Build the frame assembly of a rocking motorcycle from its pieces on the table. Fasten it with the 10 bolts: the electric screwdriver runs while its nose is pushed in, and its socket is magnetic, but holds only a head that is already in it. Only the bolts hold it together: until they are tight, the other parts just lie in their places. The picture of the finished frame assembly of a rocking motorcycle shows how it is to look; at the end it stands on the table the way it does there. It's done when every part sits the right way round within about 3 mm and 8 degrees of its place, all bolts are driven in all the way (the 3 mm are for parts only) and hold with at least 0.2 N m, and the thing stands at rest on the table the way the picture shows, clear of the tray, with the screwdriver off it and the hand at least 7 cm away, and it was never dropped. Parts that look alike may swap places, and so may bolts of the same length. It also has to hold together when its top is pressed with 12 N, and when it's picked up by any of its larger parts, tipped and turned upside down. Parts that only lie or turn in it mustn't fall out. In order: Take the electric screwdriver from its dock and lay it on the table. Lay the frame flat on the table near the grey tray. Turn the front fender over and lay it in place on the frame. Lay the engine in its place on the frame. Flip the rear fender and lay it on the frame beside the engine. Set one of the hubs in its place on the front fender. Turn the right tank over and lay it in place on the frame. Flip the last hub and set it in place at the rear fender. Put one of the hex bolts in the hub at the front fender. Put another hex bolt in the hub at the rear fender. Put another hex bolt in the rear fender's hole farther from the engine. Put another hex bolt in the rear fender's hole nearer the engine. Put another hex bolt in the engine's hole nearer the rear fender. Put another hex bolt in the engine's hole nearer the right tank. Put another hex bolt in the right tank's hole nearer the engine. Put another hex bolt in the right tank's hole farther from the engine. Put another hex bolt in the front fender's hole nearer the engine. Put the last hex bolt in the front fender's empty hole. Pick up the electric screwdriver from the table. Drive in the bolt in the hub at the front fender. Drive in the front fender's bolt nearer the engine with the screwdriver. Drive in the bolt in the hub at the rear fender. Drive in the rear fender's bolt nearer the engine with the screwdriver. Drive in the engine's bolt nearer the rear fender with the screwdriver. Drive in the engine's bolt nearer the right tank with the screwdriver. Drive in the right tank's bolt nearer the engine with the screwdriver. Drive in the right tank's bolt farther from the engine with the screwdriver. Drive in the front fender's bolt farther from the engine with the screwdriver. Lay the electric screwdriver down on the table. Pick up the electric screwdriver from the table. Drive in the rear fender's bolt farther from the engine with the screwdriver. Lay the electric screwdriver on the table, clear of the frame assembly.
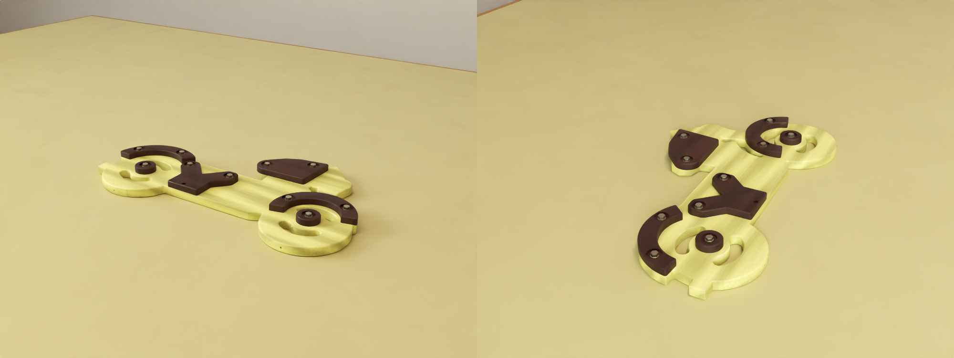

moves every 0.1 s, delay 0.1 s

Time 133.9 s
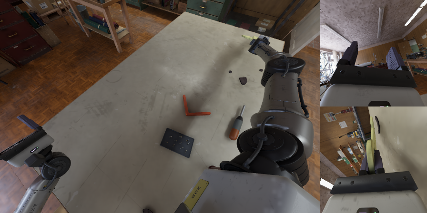C562 R674618438557530576482595476009e619580328 L393570272461423551536538585074e396610169 E455562

hold
R500500501
hold
hold
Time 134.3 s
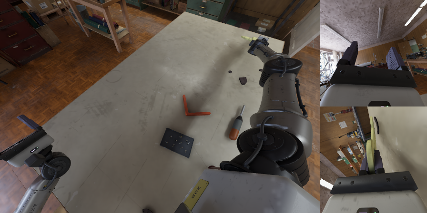C562 R674618438557530576482595476009e619581328 L393570272461423551536538585074e396610169 E455562

hold
hold
hold
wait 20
R500502501
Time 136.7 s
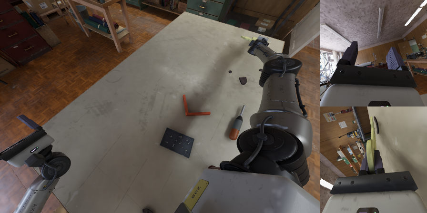C562 R674618438557530576482595476009e619581328 L393570272461423551536538585074e396610169 E455562

R501506501
R500509501
R500510501
R500508500
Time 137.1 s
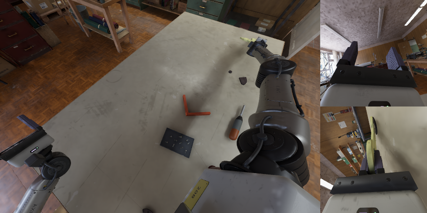C562 R674621438557530576482595476009e617583329 L393570272461423551536538585074e396610169 E455562

R498507499
R496506495
R494504491
R490502485
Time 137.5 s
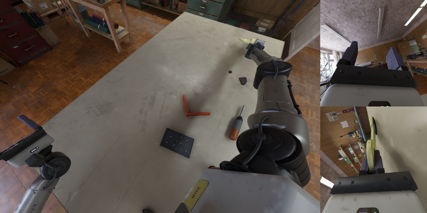C562 R673623438558527577484596478009e616585329 L393570272461423551536538585074e396610169 E455562

R486502481
R483502478
R481502477
R481502476
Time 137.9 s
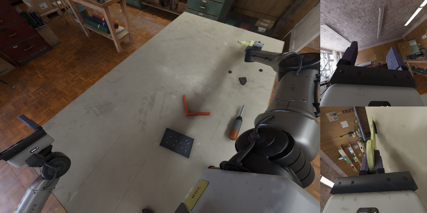C562 R666623429558527577484596478009e628569322 L393570272461423551536538585074e396610169 E455562

R482501476
R483502477
R483502477e509482489
R483502477
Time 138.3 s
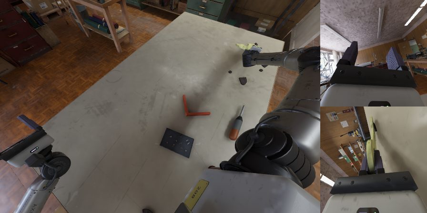C562 R660623420558527577484596478009e631560319 L393570272461423551536538585074e396610169 E455562

R483501477
R484502477
R484501478
R483502478
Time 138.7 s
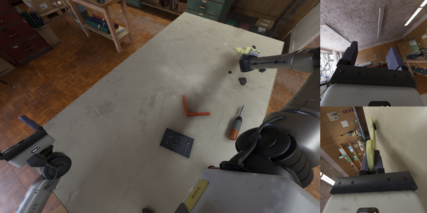C562 R652623409558528577484596478009e634553313 L393571272461423551536538585074e396610169 E455562

R481502477
R481502477
R482502477
R482501477
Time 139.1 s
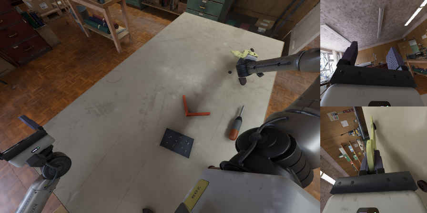C562 R645624401558527577484596478009e635550311 L393571272461423551536538585074e396610169 E455562

R482501476
R482501476
R482502477
R483502478
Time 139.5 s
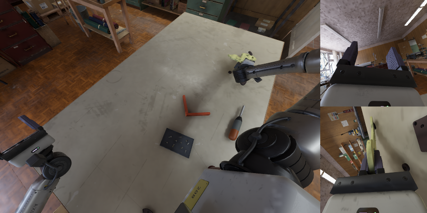C562 R637623391558528577484596478009e636546309 L393571272461423551536538585074e396610169 E455562

R483501478
R483501478
R483501478
R483502477
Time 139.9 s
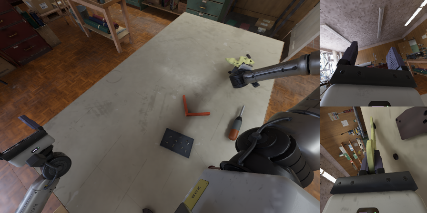C562 R630623382558528577484596478009e636544308 L393571272461423551536538585074e396610169 E455562

R483502477
R483501477
R483501476
R483500477
